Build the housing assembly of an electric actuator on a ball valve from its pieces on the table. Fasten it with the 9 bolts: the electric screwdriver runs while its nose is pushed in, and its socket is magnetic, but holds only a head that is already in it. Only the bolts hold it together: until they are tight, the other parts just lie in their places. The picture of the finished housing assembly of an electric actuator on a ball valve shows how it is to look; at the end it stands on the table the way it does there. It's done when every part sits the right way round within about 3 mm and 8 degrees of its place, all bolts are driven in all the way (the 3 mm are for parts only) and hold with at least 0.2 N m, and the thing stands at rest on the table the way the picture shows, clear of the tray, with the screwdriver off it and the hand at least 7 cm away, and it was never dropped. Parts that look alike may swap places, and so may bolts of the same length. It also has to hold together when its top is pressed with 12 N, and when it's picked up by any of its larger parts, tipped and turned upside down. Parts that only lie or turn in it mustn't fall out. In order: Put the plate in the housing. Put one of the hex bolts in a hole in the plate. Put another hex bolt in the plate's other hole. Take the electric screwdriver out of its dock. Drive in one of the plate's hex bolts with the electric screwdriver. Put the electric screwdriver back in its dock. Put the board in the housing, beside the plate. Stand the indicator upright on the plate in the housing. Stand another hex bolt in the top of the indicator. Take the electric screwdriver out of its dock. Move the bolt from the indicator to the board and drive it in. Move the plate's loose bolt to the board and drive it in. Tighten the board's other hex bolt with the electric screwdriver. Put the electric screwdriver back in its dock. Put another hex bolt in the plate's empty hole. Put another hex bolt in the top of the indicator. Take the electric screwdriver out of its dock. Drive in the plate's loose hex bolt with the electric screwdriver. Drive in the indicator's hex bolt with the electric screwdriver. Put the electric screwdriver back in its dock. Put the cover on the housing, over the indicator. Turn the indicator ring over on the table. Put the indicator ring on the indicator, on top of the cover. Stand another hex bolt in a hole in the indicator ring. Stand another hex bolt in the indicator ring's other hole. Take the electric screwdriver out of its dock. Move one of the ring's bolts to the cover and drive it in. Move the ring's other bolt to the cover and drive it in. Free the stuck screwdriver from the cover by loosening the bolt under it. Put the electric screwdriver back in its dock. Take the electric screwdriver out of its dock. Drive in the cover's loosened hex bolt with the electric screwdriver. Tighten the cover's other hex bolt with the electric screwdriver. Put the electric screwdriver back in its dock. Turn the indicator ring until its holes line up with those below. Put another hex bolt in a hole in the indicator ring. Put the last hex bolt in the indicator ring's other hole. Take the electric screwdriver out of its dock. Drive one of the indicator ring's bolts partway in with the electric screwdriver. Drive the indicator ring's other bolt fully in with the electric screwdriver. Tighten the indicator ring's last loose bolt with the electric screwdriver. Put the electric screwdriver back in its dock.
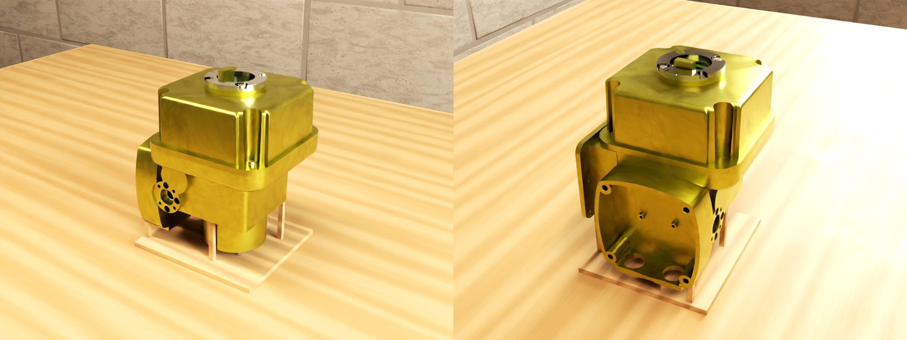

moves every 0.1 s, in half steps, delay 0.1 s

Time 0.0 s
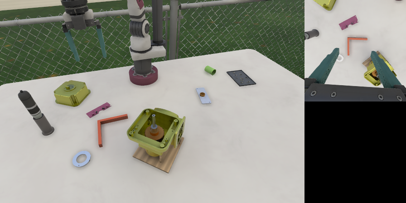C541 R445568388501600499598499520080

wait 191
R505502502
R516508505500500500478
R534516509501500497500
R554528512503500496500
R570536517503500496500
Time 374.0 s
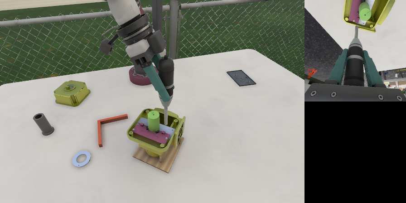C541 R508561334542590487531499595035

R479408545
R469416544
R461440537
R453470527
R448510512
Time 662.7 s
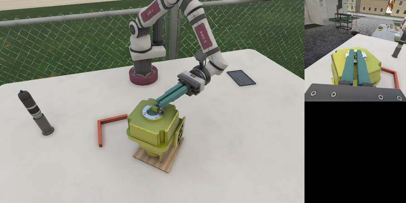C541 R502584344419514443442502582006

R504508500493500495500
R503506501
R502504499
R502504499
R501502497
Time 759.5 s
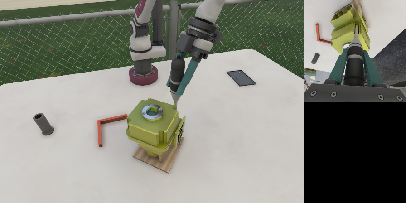C541 R512573346464591479550499413036

hold
R504500503
R502500504
R497500504
R496498500
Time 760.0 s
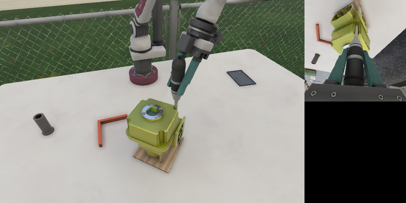C541 R513574346464591478550499413036

R496496497
R498498496
R500498496
R503498496
R504498500
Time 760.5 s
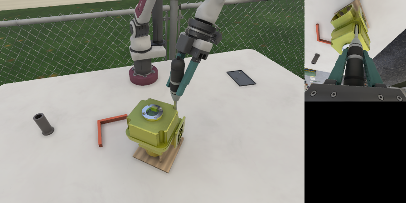C541 R513574346464591479550500413036

R504498503
R502498504
R500498504
R497498504
R498498501
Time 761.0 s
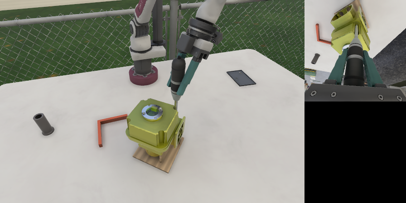C541 R513574346464591478550499413036

R499498498
R500498496
hold
R502498499
hold
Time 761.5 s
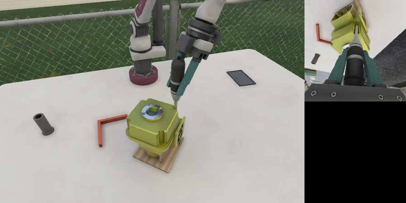C541 R513574346464591479550500413036

R501500502
hold
R501502502
hold
hold
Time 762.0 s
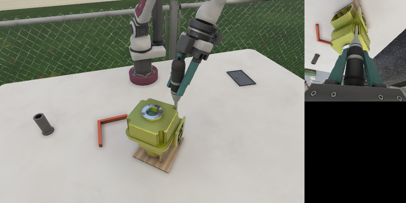C541 R513574346464591479550499413036

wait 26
R503498501
hold
R504498503
R504498503
R503498501
